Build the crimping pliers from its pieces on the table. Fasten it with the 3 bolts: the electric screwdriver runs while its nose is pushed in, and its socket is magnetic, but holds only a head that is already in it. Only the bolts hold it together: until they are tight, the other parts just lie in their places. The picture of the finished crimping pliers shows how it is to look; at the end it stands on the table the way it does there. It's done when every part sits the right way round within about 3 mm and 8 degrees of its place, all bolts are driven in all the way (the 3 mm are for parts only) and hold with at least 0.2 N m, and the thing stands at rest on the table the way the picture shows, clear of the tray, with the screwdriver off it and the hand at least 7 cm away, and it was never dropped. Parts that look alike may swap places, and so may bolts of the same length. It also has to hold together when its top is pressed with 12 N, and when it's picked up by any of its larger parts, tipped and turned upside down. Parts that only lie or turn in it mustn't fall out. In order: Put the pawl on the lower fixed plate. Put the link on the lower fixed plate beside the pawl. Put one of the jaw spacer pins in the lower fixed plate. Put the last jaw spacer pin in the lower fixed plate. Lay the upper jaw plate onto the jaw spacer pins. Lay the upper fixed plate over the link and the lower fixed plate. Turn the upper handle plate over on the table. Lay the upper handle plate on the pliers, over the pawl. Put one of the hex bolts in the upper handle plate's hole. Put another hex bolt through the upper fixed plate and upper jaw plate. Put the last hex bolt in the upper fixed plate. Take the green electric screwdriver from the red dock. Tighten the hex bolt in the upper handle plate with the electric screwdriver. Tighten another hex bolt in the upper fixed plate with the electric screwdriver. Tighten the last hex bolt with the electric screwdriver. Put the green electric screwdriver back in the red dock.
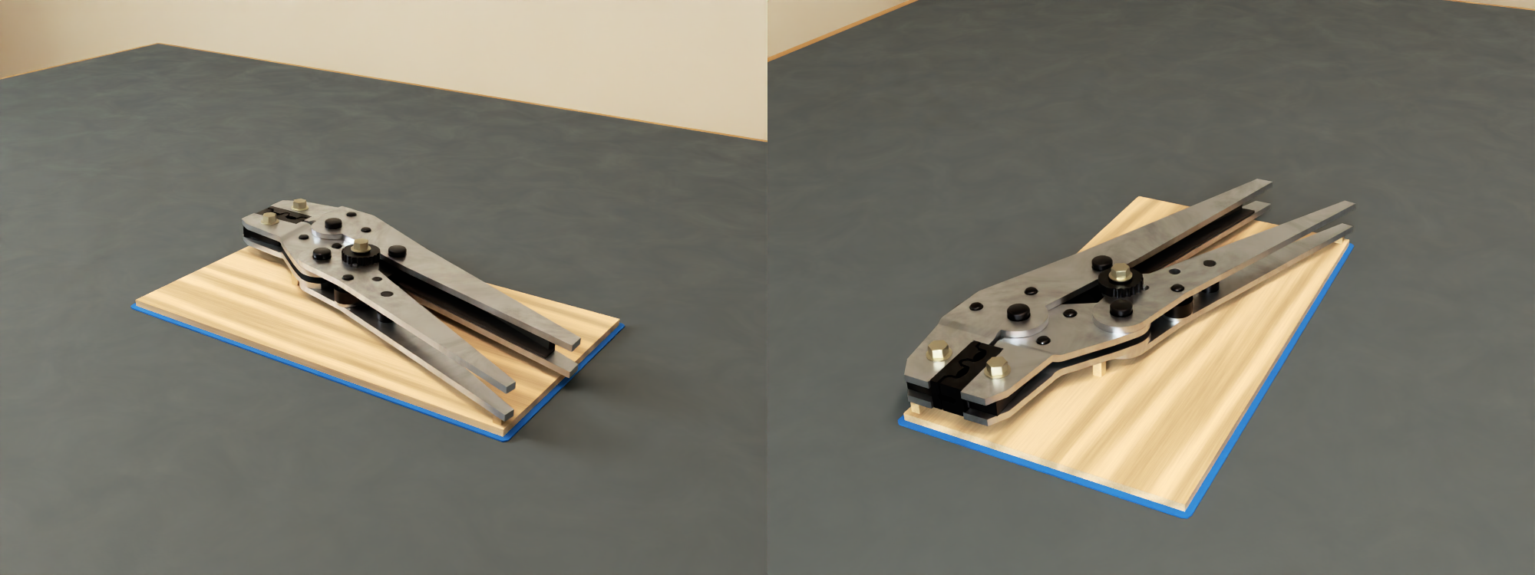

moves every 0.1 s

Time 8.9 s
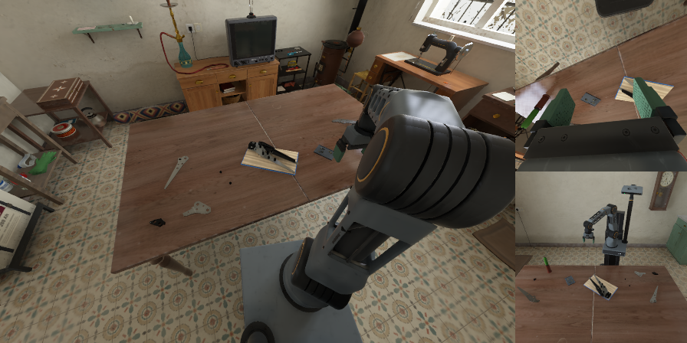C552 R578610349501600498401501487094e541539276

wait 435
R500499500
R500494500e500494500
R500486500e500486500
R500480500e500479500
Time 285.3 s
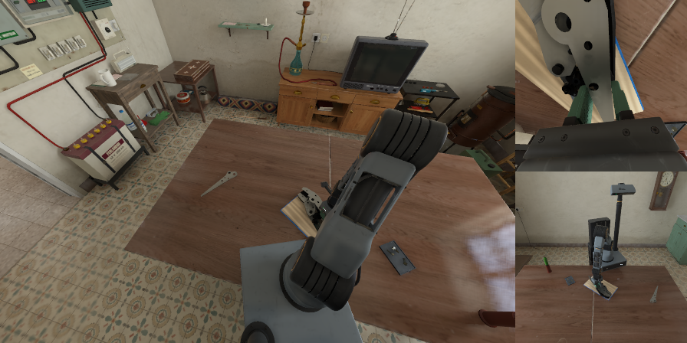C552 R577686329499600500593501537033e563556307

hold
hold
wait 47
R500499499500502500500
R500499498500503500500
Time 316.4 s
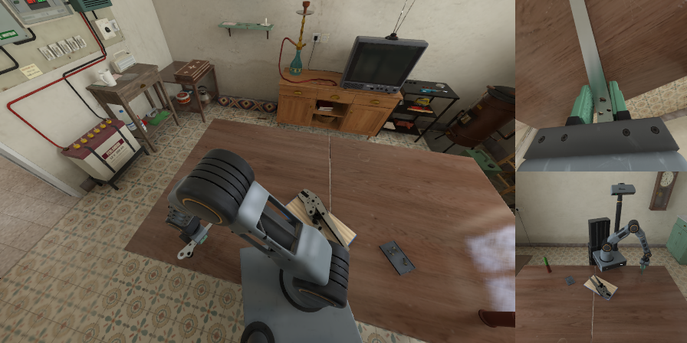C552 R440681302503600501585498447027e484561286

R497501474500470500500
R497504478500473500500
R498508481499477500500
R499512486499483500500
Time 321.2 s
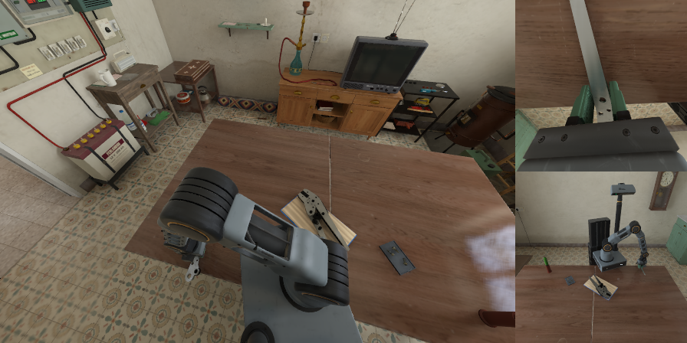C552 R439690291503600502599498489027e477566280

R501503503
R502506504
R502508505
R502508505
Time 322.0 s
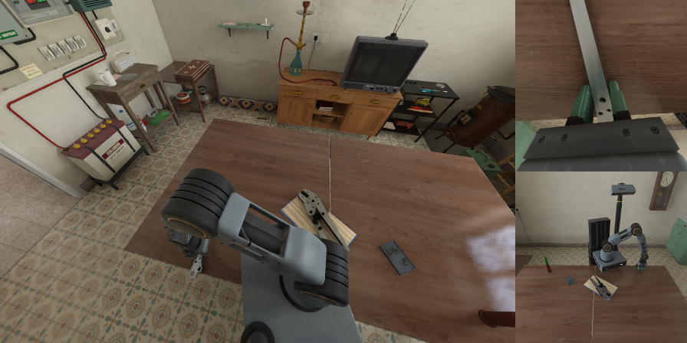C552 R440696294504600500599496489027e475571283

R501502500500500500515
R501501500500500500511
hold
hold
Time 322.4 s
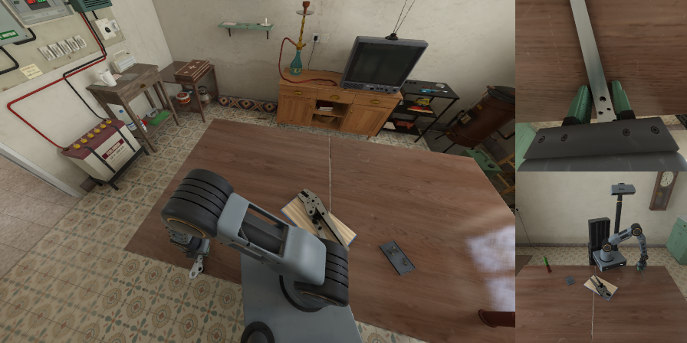C552 R440696294504600500599496489039e474571283

hold
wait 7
R500498500
R499496500
R499493499502498500500
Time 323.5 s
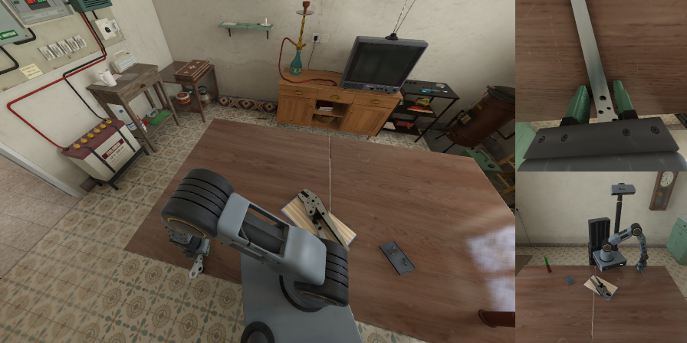C552 R440696294504600500599496489038e475571283

R499490497505495499500
R499488492509490496494
R497486487513484493500
R496487482517479490500
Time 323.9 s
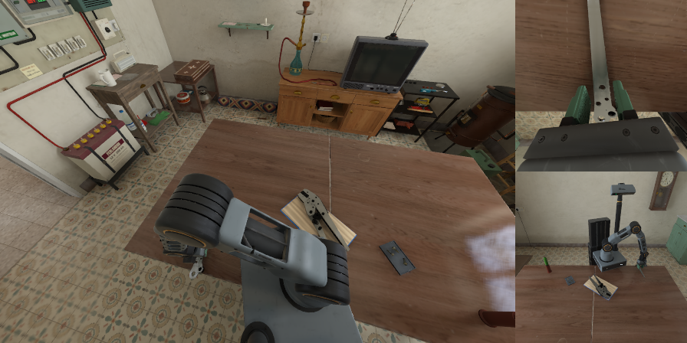C552 R439691291508599513600492503036e475568277

R494488478520476488500
R493490475521474485500
R491491471522473483500
R491493469522474480500
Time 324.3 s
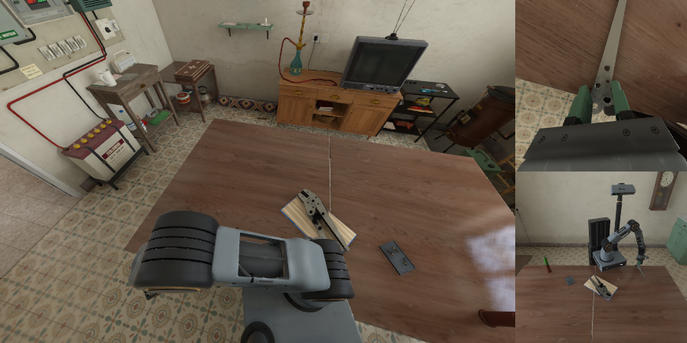C552 R437687283516590541591471529032e472570261

R491494468521476478500
R492496471520478475500
R494498475519480473500
R496500481519483471500
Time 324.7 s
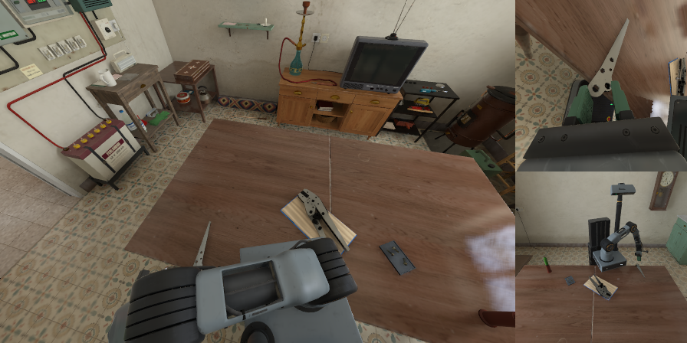C552 R432684269523562575558430541032e467583245

R498503488518486469500
R499506493518488468500
R500507495518490467500
R500507496517491468500
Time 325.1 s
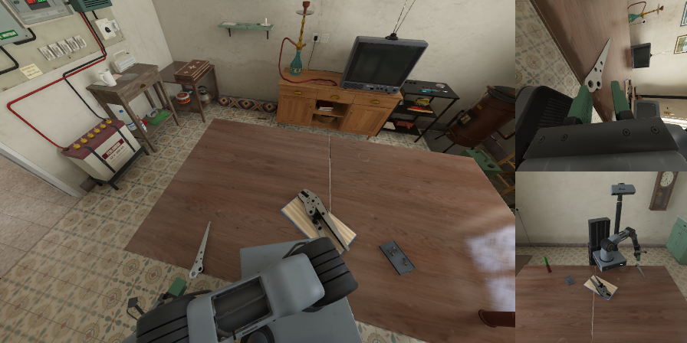C552 R431686265528528592513404525032e463603237

R500507497515492471500
R500505498512494478500
R499503499509496485500
R499501499505497491500
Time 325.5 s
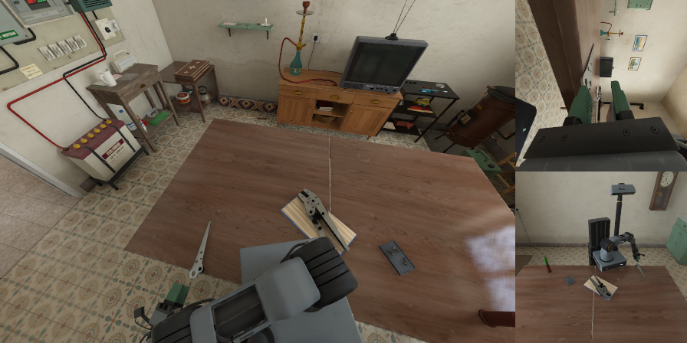C552 R431687264525501597479402507032e463618234

R500501500
hold
R500500501500500500500
hold
R500500500
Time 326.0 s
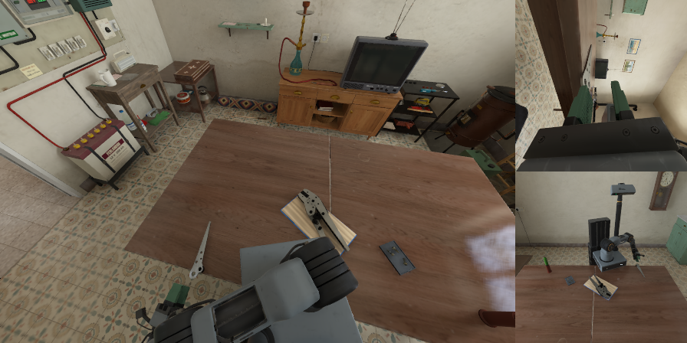C552 R431688264524499597475403505032e463619234

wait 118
R500501500
R501503501
R502505503
R503508504500499501500
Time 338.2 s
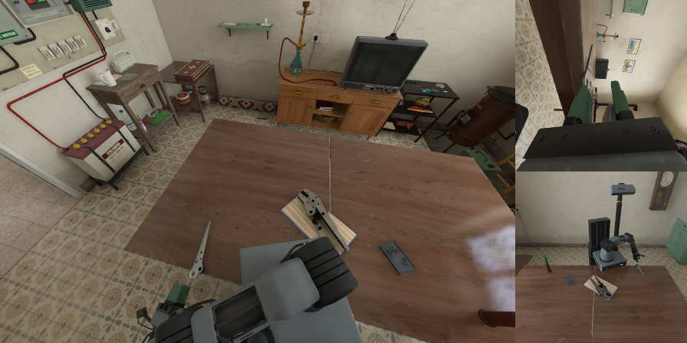C552 R431689264524499597475403505032e463620234

R504512505500499502500
R505514506
R505513508500499501500
R505510510500499501500
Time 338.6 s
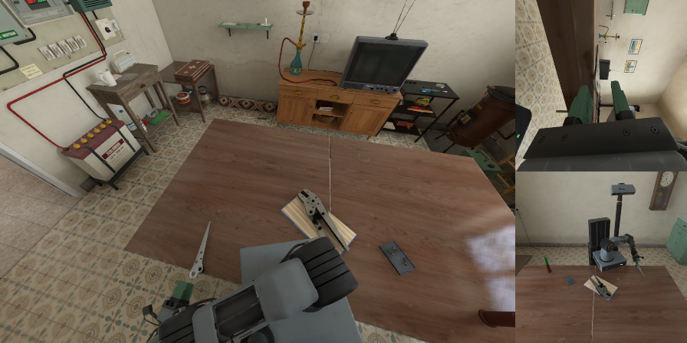C552 R433694267522499597477403504032e463623235

R505507511
R504504513
R503502513
R503501511
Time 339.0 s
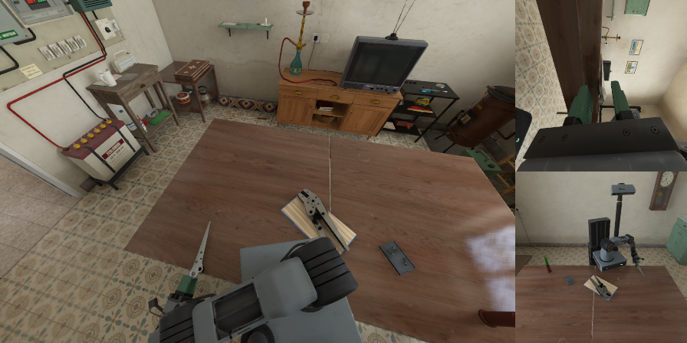C552 R435696272522499598478403504032e462623237

R502500508
R501499504
R501499502500500501468
hold
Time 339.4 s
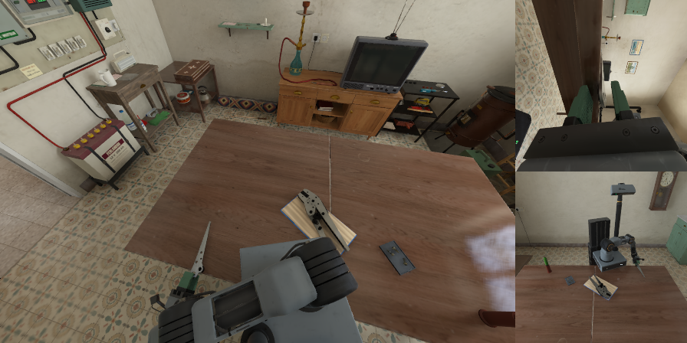C552 R435696274522499598478402504032e462622238

hold
hold
hold
hold
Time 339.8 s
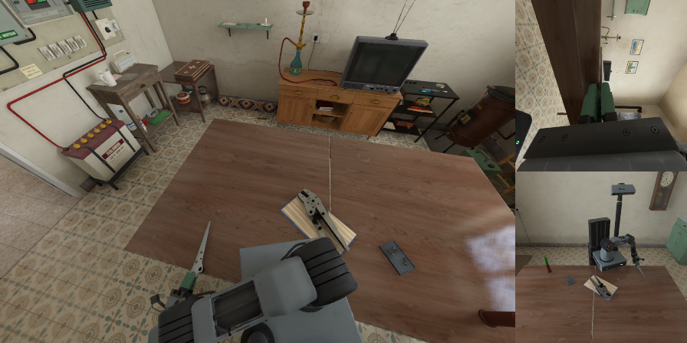C552 R435696274522499598479402504004e462622238

R500501500
hold
R500501500499500500500
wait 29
R500500500
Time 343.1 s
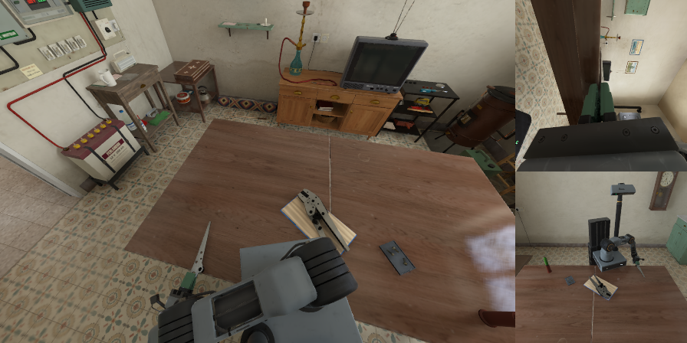C552 R435696274522499598478402504004e462622238

R501498500
R501495500500500504500
R500490500502500510500
R499486500505501519500
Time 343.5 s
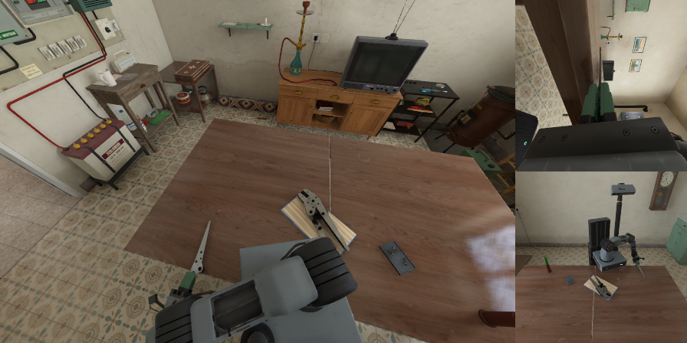C552 R435693274522501598488401503004e462619238

R499482500508501528500
R500481499510501536500
R501482499511500542500
R501485500511500545500
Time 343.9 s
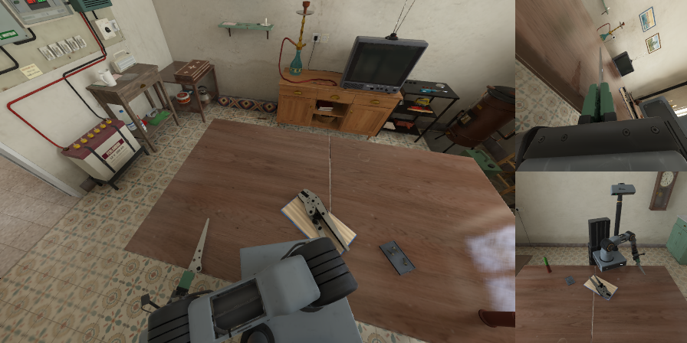C552 R435687274522500598541409491004e462612238

R500487500511501546500
R500491500512501546500
R500494500512501546500
R500497501512501546500
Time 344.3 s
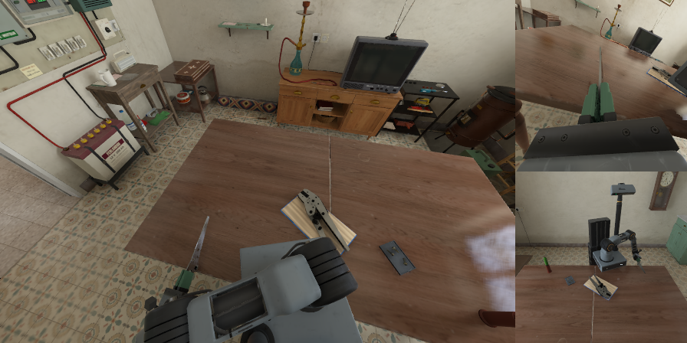C552 R435684274522500598588457480004e462609238

R500498501511501546500
R500500500511500546500
R500500500512500547500
R500501500512501546500
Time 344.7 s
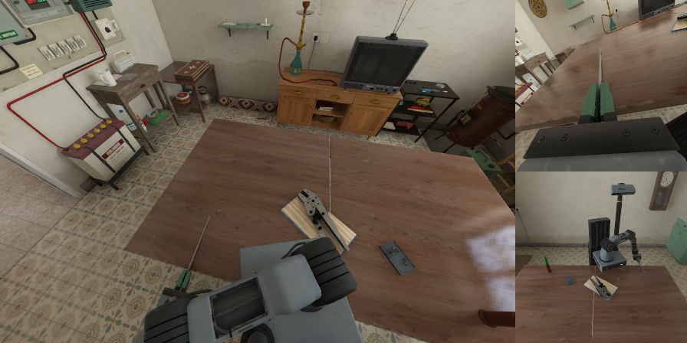C552 R434684274522500598595524479004e462609238

R500503501511501546500
R501506500511501546500
R500509500511500546500
R500513500511500546500
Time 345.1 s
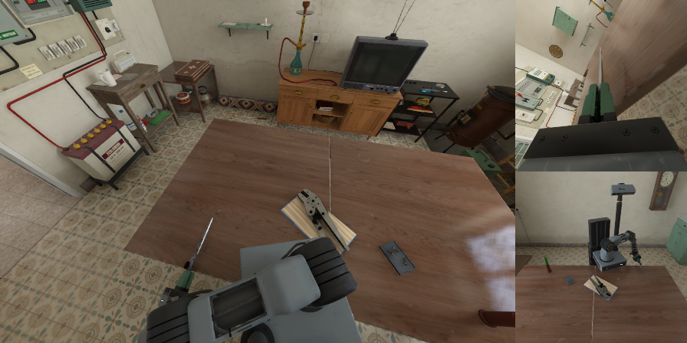C552 R434687274522500598559580487004e462611238

R501517501511500545500
R502518501510501540500
R501517501508501533500
R501515500506500523500
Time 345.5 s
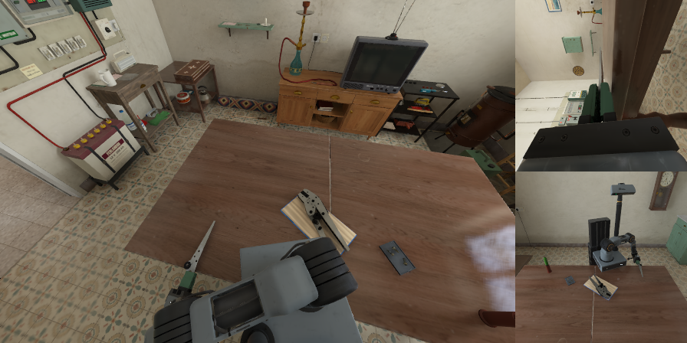C552 R434694275522500598509600498004e462618238

R500512499504500514500
R499507499502500507500
R499503499501500502528
R500502500500500500500
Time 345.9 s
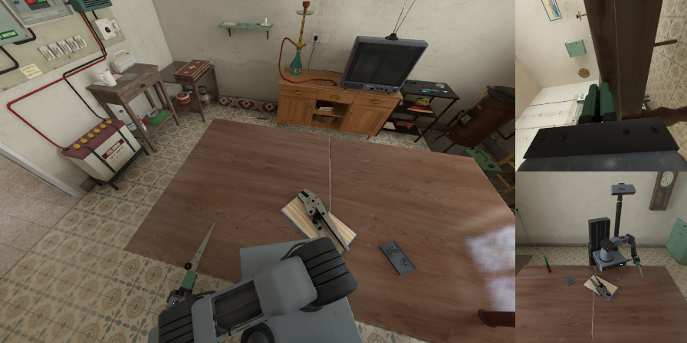C552 R434696274522499598500600501004e462622238

hold
hold
hold
hold
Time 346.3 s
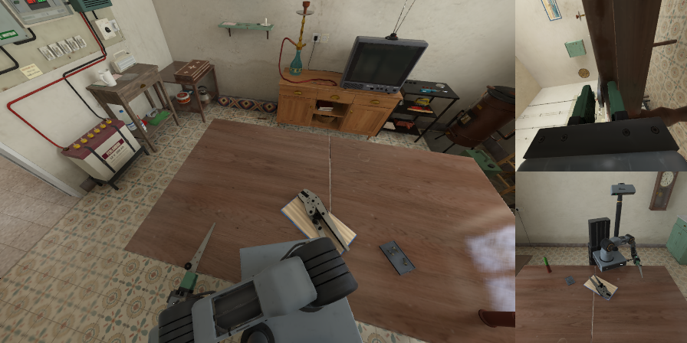C552 R434697274522500598500600500028e462622238

hold
hold
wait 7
R500500498
R500500496
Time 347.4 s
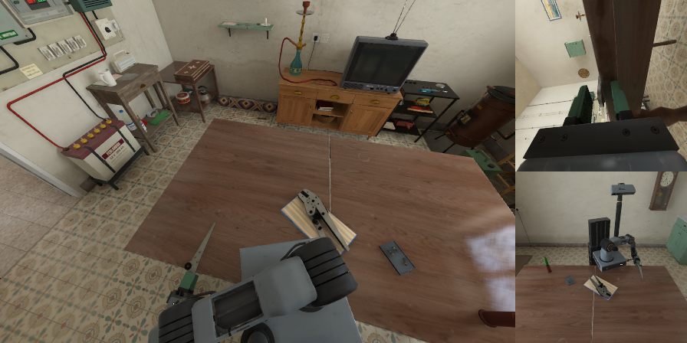C552 R434697274522500598500600500032e462622238

R499499491500500501500
R498499487
R496497483498500505500
R496494483495502510500
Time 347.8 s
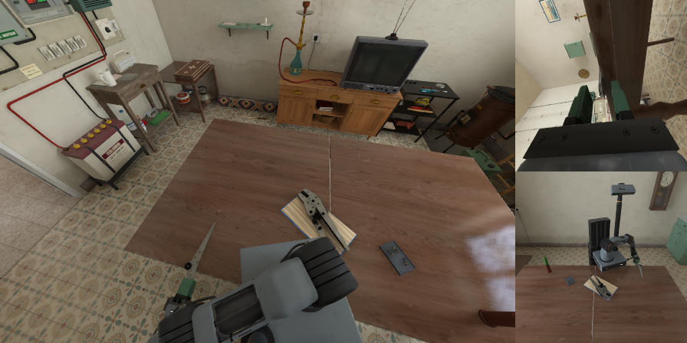C552 R433696268522503597495600498032e463623236

R496489486490503517500
R498487491486504523500
R499484498483507528500
R500483504482510531509
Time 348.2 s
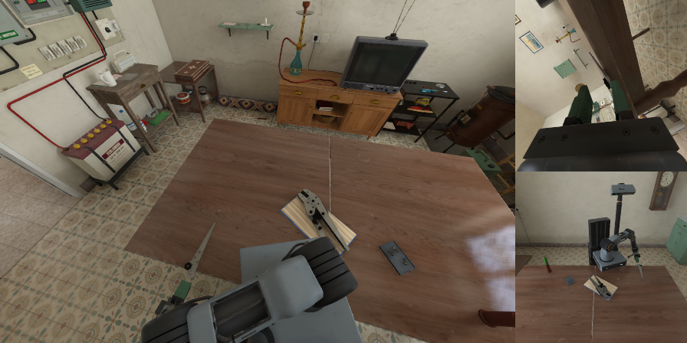C552 R432690266523531592461590480032e463607235

R500484509481513532500
R501487513481514531500
R501489517480516529500
R502491520480519527500
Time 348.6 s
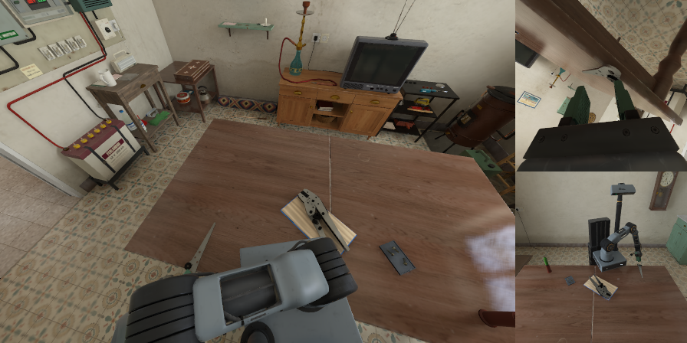C552 R433685272520564574423557472041e467584244

R502493522479521525500
R503496525479523523500
R504500528479525521500
R505502530478526519500
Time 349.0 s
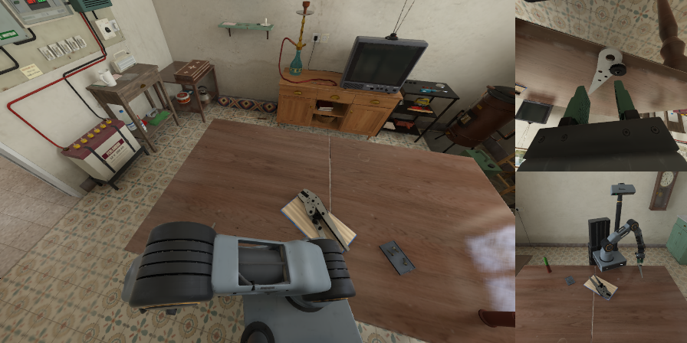C552 R435684283515588544403522491041e472570260

R506504530478526517500
R506505528478526516500
R505506523480524513500
R503506518483520510500
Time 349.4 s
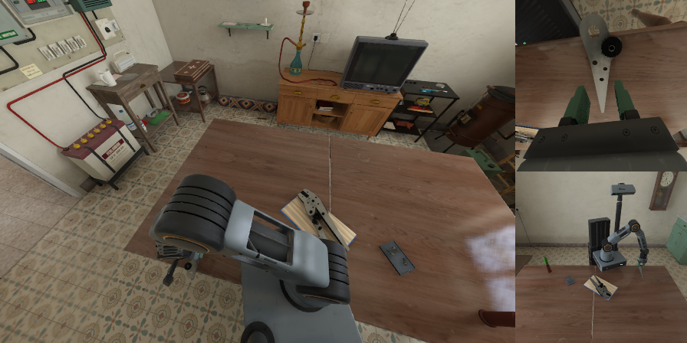C552 R438687293506599511403503523041e477565276

R502506512488514506500
R500505506492509504500
R499503502496505502500
hold
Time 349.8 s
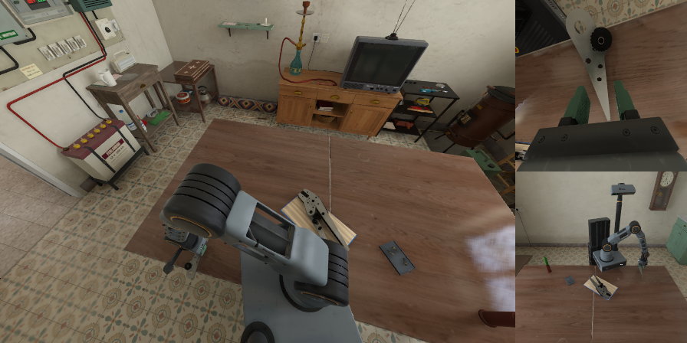C552 R438688296501600501406501534041e478566282

hold
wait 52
R501500500
R501502501
R502504501
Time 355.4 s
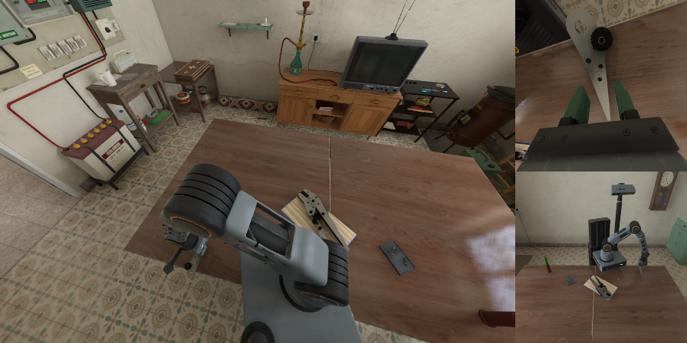C552 R438689296501600501406501534041e478566282

R502507501
R502508500
R502510500500501500500
R501511501
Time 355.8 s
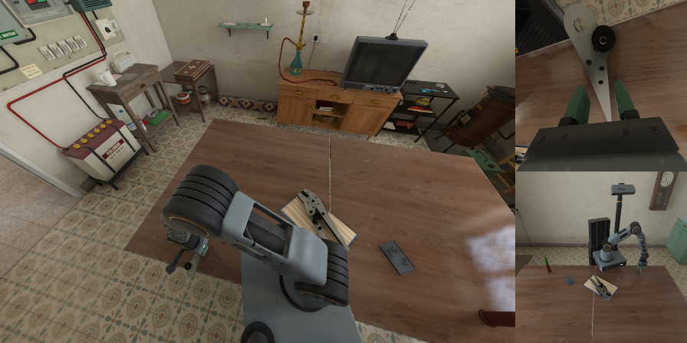C552 R439692296501600501406501534041e477568283

R501510501
R501509500
R500507500
R500506500
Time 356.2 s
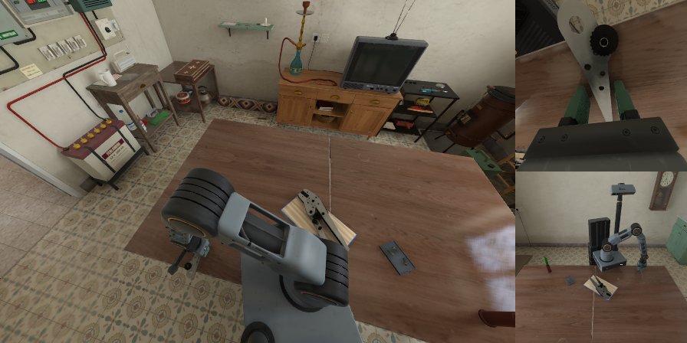C552 R439696296501600501406501535041e475571283

R500504500
R501503500500500500460
hold
hold
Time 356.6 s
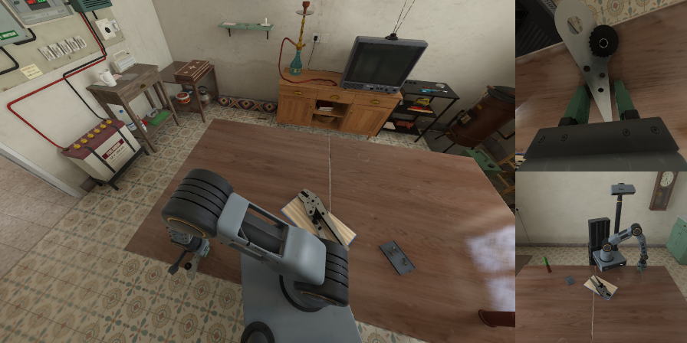C552 R439697296501600501406500535041e474571284

R501502500
hold
R502502499
hold
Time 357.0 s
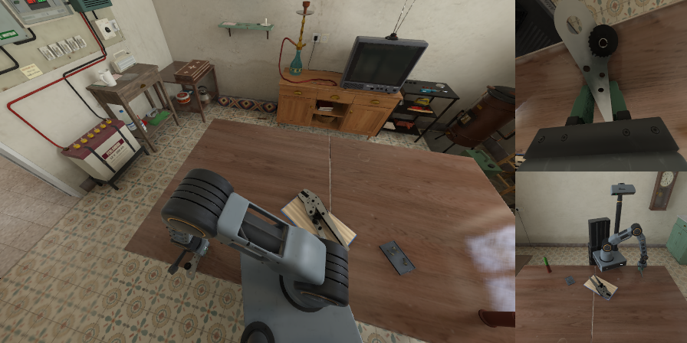C552 R439697296500600501406500535027e474571284

R502501499
hold
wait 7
R502499499
R502497499
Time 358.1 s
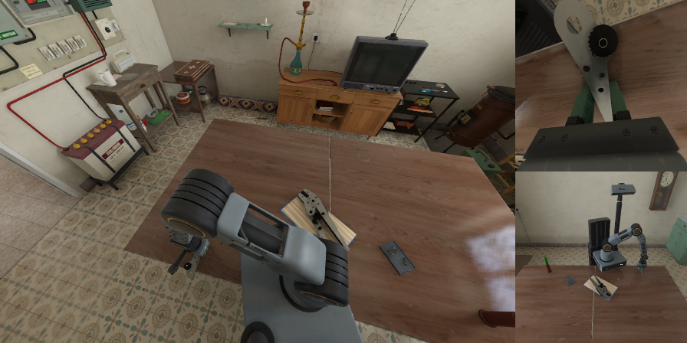C552 R439697296501600501406501535027e474571283

R502492501
R502486504
R502478508
R503473510499501500500
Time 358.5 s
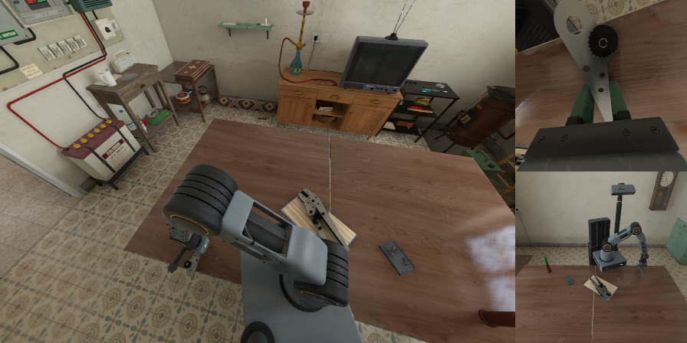C552 R440691298501600501406501535027e478567284

R505471510499505500500
R508472510500508500500
R510473510500511500500
R511477509500513500500
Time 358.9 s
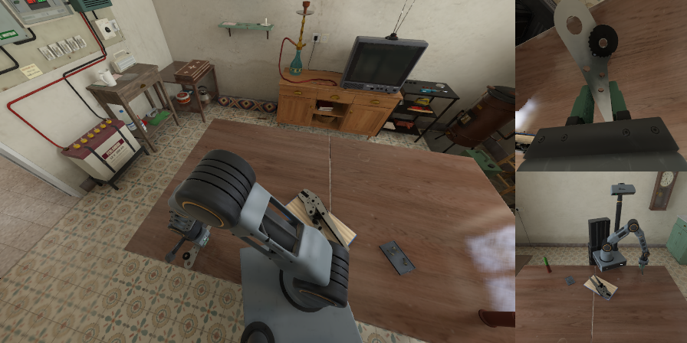C552 R443680302501600500410501544027e485559284

R510483507500514500500
R508489504500513500500
R507493502500511500500
R506496501500508500500
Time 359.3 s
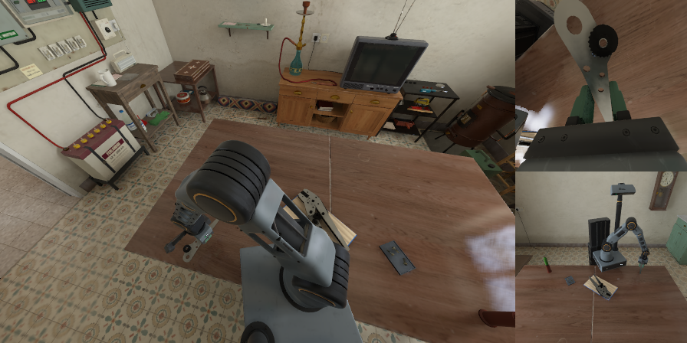C552 R446675304501600500419501559027e490555284

R503497501
hold
hold
hold
hold
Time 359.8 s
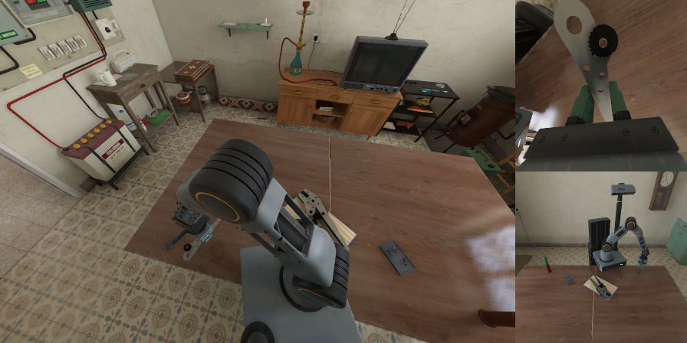C552 R447674304501600500422501563027e491555284

B499500496
R502500503500501500500 B496500487
R506500509500503500500 B491500473
R510499515500505500500 B486500459
